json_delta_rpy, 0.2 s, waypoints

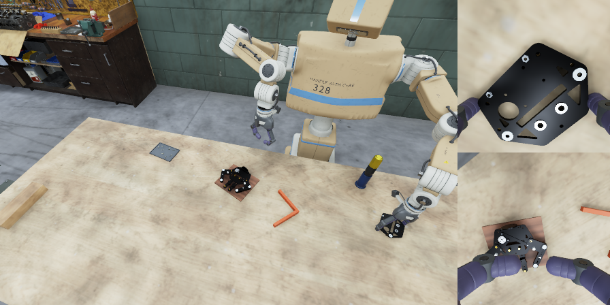R 382 -270 252, 0 0 -100, 58 81 0, 21, tips 0 -19 130, 0 19 131. L 492 305 15, 0 0 -100, -46 89 0, 103, tips 0 60 146, 0 -60 147. Base. Camera 1056 -177 916, -64 -23 -73, -29 95 -5

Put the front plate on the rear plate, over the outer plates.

{"right": {"position": {"x": -0.2, "y": -0.1, "z": 0.1}, "rotation": {"roll": -0.1, "pitch": 0.0, "yaw": 0.0}, "thumb": {"thumb_x": 0.0, "thumb_y": -0.2, "thumb_z": 0.0}, "index": {"index_x": 0.0, "index_y": -0.1, "index_z": 0.1}}, "left": {"position": {"x": -2.3, "y": -0.5, "z": 0.3}, "rotation": {"roll": 0.2, "pitch": 0.5, "yaw": 0.5}, "grip": 0.85, "thumb": {"thumb_x": 0.0, "thumb_y": 3.0, "thumb_z": 0.0}, "index": {"index_x": 0.0, "index_y": -3.0, "index_z": 0.0}}}
